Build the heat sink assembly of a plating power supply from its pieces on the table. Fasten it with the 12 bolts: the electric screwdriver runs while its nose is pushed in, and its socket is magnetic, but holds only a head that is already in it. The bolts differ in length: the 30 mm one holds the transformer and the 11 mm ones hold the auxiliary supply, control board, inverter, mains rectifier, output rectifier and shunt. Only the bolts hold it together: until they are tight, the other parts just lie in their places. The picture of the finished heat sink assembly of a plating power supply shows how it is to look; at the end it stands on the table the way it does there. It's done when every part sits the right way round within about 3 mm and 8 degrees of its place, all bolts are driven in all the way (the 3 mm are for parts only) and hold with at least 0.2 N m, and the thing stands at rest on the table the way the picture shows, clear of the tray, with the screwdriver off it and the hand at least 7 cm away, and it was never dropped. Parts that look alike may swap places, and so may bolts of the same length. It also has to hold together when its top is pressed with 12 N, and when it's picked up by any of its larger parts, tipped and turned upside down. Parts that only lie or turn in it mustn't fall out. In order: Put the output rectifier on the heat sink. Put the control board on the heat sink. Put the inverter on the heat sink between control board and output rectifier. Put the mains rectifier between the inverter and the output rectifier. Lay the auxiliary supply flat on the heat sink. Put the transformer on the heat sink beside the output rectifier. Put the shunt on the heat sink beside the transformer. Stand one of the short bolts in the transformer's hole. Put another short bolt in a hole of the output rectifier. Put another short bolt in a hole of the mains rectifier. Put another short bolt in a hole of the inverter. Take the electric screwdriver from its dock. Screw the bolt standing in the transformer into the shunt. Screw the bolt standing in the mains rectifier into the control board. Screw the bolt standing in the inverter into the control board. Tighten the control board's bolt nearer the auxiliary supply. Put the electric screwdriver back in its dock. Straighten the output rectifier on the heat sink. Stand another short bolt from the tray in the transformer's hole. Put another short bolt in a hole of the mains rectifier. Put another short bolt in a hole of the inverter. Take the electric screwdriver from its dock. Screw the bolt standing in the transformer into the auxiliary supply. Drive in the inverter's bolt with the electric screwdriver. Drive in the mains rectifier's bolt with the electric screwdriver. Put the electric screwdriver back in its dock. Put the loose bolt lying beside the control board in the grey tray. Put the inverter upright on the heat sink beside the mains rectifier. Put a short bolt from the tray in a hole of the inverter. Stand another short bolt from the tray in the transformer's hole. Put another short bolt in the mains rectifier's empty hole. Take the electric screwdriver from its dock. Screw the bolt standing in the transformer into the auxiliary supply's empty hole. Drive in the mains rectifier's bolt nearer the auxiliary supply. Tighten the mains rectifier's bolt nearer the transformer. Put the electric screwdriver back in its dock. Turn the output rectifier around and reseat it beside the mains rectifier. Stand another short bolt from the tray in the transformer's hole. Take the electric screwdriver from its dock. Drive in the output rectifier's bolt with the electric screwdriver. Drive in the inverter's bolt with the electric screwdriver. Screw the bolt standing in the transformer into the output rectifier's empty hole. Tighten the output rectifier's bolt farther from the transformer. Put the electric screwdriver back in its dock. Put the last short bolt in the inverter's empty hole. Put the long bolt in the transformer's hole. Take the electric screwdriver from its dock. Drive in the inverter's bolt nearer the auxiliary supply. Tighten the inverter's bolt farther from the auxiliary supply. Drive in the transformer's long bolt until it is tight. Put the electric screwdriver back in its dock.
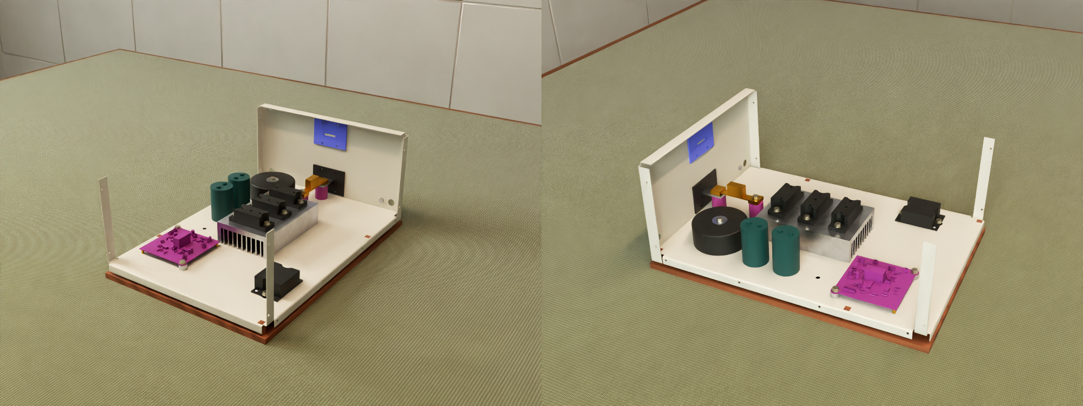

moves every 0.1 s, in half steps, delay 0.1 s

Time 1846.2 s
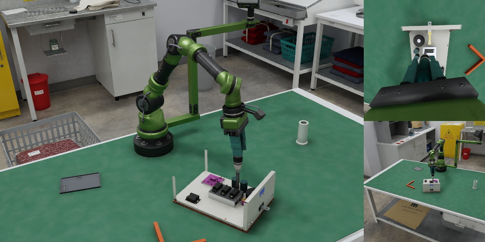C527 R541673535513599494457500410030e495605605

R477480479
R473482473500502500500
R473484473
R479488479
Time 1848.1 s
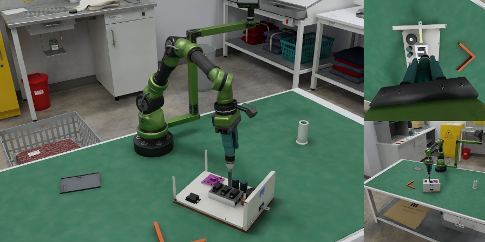C527 R534668528512599493456500410030e493606602

R509520498
R507518498
R503510497
hold
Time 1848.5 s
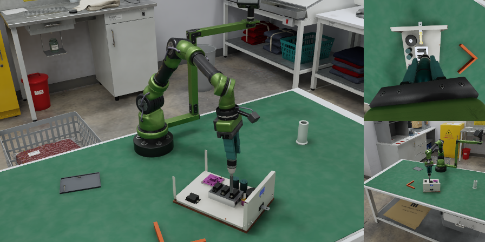C527 R536672527512599493456500410030e495607601

R501500498
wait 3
R500500500
R499502502
R499504502
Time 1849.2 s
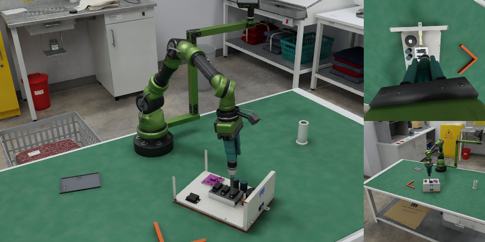C527 R536673527512599493456500410030e495607600

R502504501
R500504500
R500504500
R500502500
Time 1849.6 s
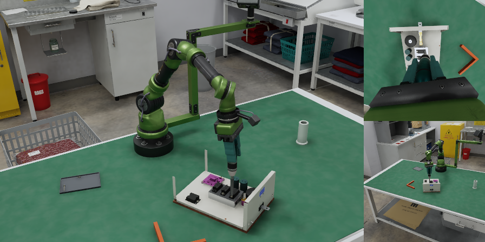C527 R536674527512599493456500410030e495607600

R499504502
hold
hold
hold
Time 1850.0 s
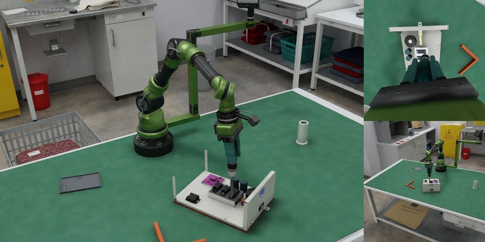C527 R536674527513599493456499410030e495607600

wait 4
R500504500
hold
hold
R498506501
hold
R498504499
R500502500
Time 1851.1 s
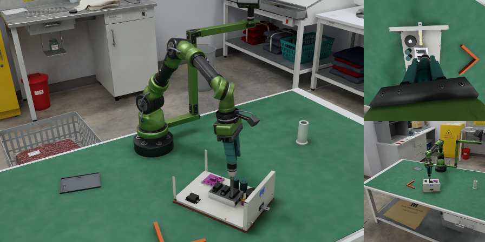C527 R536674527513599493456499410030e495607601

hold
hold
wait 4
R498504501
R498506501
